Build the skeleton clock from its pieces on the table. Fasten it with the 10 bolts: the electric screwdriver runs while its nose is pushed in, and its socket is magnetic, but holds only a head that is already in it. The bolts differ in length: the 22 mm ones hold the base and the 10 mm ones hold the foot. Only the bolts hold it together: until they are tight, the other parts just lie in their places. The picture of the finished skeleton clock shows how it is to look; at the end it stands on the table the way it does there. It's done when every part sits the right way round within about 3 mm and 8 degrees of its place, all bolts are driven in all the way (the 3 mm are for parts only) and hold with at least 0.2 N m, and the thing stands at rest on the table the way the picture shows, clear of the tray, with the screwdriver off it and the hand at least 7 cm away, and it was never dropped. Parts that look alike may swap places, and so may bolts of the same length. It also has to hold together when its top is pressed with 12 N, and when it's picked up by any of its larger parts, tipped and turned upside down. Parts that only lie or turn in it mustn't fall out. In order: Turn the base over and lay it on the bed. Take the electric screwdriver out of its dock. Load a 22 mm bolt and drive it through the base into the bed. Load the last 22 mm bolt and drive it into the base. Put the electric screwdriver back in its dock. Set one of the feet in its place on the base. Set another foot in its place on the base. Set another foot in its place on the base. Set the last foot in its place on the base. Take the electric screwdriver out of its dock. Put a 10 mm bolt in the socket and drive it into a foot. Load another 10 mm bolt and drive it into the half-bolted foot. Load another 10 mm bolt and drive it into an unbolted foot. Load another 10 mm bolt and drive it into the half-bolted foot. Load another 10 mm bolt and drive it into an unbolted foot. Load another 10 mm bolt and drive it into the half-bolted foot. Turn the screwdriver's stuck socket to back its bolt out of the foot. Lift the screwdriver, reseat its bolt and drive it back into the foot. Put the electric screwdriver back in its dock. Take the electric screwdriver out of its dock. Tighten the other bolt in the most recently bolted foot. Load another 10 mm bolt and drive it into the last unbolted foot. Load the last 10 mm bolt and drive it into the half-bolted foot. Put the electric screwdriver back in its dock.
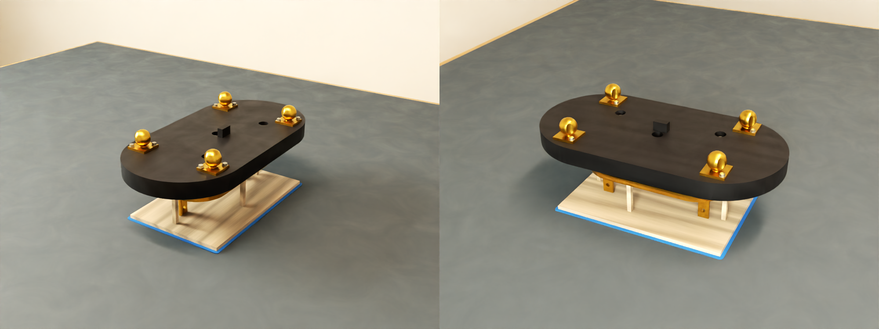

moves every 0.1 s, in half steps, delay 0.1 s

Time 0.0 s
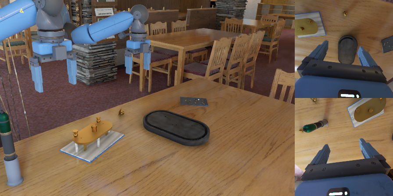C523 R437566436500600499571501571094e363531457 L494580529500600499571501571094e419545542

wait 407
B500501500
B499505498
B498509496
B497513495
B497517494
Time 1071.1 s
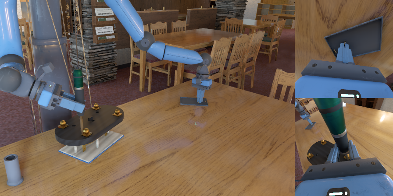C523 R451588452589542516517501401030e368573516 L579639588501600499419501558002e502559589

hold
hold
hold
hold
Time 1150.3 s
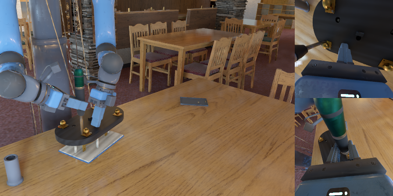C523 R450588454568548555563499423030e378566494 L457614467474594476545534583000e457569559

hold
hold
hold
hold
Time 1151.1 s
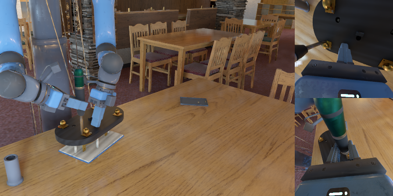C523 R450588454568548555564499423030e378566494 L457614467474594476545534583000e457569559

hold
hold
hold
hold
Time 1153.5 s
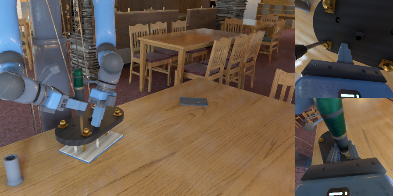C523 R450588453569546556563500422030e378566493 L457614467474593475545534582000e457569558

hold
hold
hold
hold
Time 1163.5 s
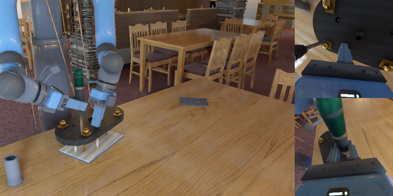C523 R450588453569547555563500422030e378566494 L457614467474593475545534582000e457569559

hold
R500480502
R500476502
hold
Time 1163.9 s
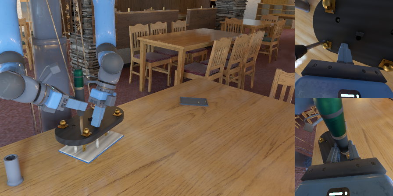C523 R450588453569547555563500422030e378566494 L457614467474593475545534582000e457569559

hold
hold
L499538504
hold
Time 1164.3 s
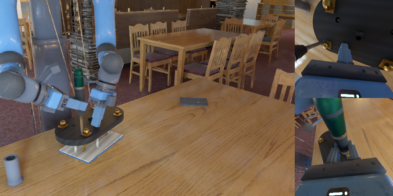C523 R450588453569547555563500422030e378566494 L457614467474593476545534582000e457569559

hold
hold
hold
hold
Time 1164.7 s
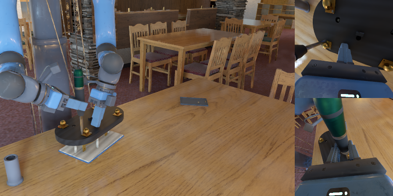C523 R450588453569547555563500422030e378566494 L457614467474593476545534582000e457569559

hold
hold
hold
hold
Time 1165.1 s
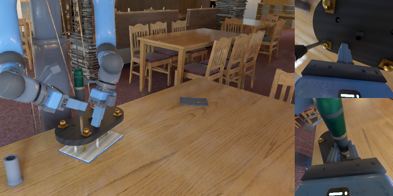C523 R450588453569547555563500422030e378566494 L457614467474593476545534582000e457569559

hold
hold
hold
hold
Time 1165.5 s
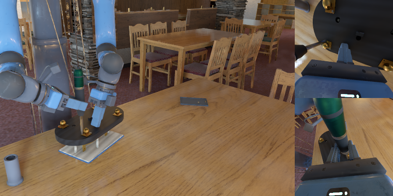C523 R450588453568548555563500422030e378566494 L457614467474593476545534582000e457569559

hold
hold
hold
hold
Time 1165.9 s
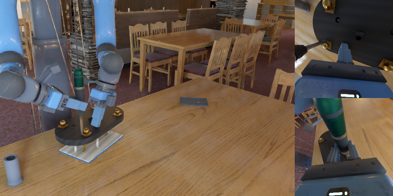C523 R450588453568548555563500422030e378566494 L457614467474593476545534582000e457569559

hold
R498476502
hold
hold
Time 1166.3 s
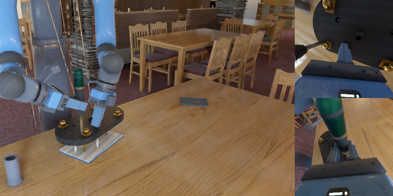C523 R450588453569548555563500422030e378566494 L457614467474593476545534582000e457569559

hold
hold
hold
hold
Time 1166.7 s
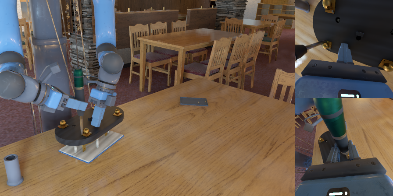C523 R450588453569548555563500422030e378566494 L457614467474593476545534582000e457569559

hold
hold
hold
hold
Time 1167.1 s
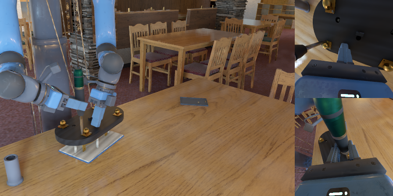C523 R450588453569548555563500422030e378566494 L457614467474593476545534582000e457569559

hold
hold
hold
hold
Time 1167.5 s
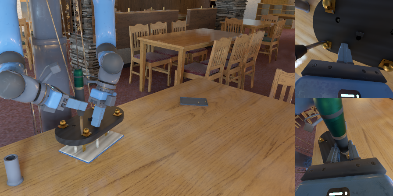C523 R450588453569548555563500422030e378566494 L457614467474593476545534582000e457569559

hold
hold
hold
hold
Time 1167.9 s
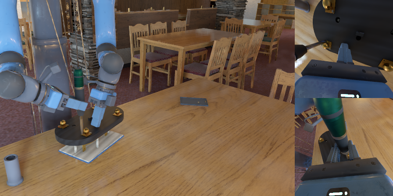C523 R450588453569548555563500422030e378566494 L457614467474593476545534582000e457569559

hold
hold
hold
hold
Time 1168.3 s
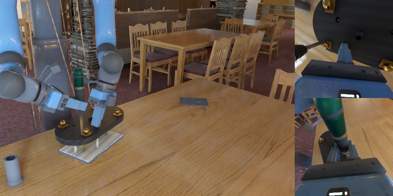C523 R450588453569548555563500422030e378566494 L457614467474593476545534582000e457569559

hold
hold
hold
hold
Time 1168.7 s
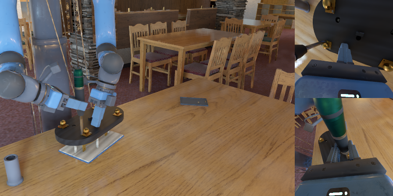C523 R450588453569548555563500422030e378566494 L457614467474593476545534582000e457569559

hold
hold
hold
hold
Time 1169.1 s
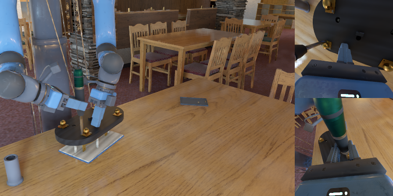C523 R450588453569548555563500422030e378566494 L457614467474593476545534582000e457569559

hold
hold
hold
hold
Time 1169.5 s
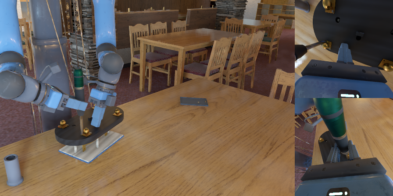C523 R450588453568548555563500422030e378566494 L457614467474593476545534582000e457569559

hold
hold
hold
hold
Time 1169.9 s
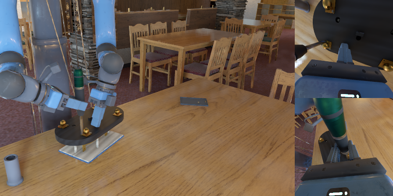C523 R450588453568548555563500422030e378566494 L457614467474593476545534582000e457569559

hold
hold
hold
R502476502502498500500
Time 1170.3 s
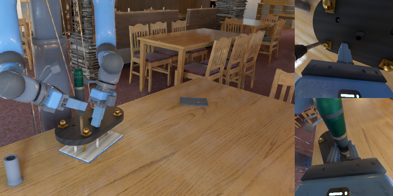C523 R450588453568548555563500422030e378566494 L457614467474593476545534582000e457569559

R505476503500498502500
R503476508496498501500
R500476510493496497500
R495476509497496492500
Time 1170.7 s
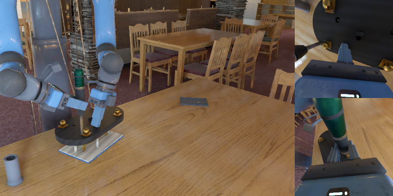C523 R451588454568550554562500422030e378567494 L457614467474593476545534582000e457569559

R495476505500496490500
R492476499506496489500
R494476499509496491500
R497476496511498494500
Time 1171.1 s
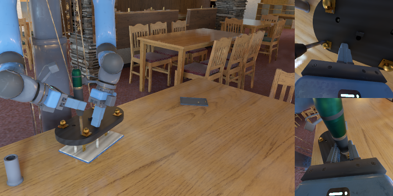C523 R450587453569547555563498422030e377567495 L457614467474593476545534582000e457569559

R501476496512498498500
R506476499509498503500
R509476503505498505500
R507476507501498504500
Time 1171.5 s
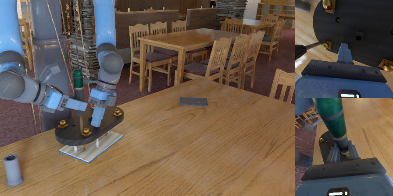C523 R451587453568548556562502422030e378566493 L457614467474593476545534582000e457569559

R505476509498498502500
R502478512496496499500
R496478513495496493500
R495478509498498490500
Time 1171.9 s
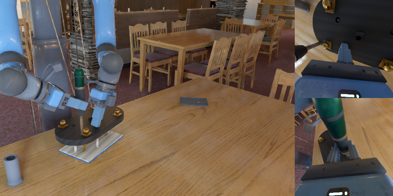C523 R451587454567551554563500422030e378566494 L457614467474594476545534582000e457569559

R493478505502496488500
R492478501506496487500
R497478496511496490500
R501478496513496494500
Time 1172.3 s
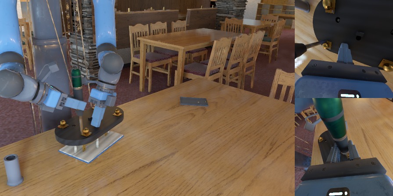C523 R450587453569548554562498422030e377567495 L457614467474593476545534582000e457569559

R506478497512498498500
R506478501508498501500
R509478503507498503500
R507478507502498502500
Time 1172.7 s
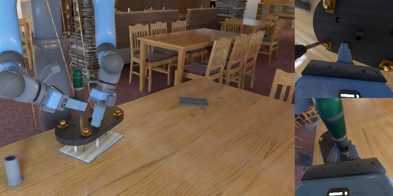C523 R450587453567549556563502422030e378566493 L457614467474593475545534582000e457569559

R506478511498498500500
R502478512497498496500
R498480512497496492500
R496480511498496490500
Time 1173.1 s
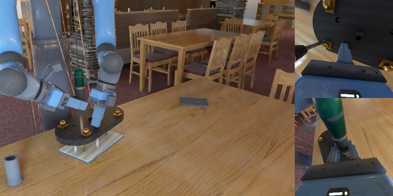C523 R450587454568550554562500422030e378566494 L457614467474594476545534582000e457569559

R495478507502498488500
R496478503506498489500
R498478498511496490500
R499478496513496492500
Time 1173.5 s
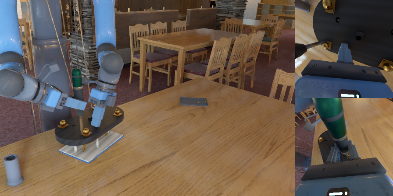C523 R450587453569548554562499422030e377567495 L457614467474593476545534582000e457569559

R506480497512496496500
R510480500508498501500
R512480500507498503500
R509480505502498502500
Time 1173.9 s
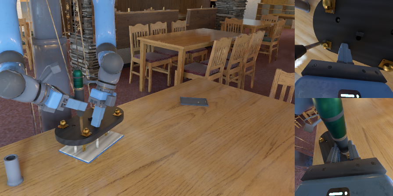C523 R451587453567549556563502422030e378566493 L457614467474593475545534582000e457569559

R505480509498498498500
R504478512495498497500
R500478510495498493500
R495478509496498488500
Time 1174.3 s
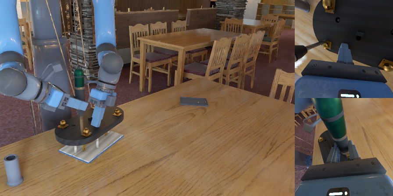C523 R451587454567551554563500422030e378566494 L457614467474594476545534582000e457569559

R495478505500496488500
R494478499506496487500
R497478496510496488500
R501478496511498494500
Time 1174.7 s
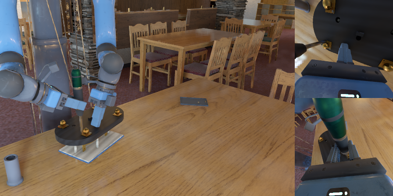C523 R450587453569547555563499422030e377567495 L457614467474593476545534582000e457569559

R505478495512498498500
R508478499508498501500
R509478503505498503500
R505480503502498500500
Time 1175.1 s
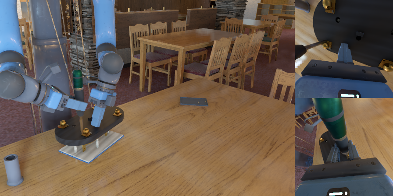C523 R451587453567549556563502422030e378566493 L457614467474593475545534582000e457569559

R501480506499498496500
R499480504501498494500
R497478505503498491500
hold
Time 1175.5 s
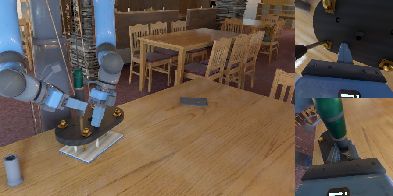C523 R450587453568549555563501422030e378566493 L457614467474593476545534582000e457569559

hold
hold
hold
hold
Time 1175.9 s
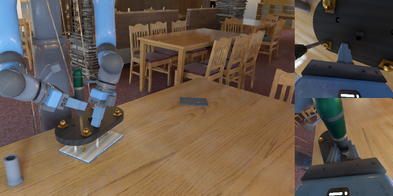C523 R450587453568549555563500422030e378566494 L457614467474593476545534582000e457569559

hold
hold
hold
hold
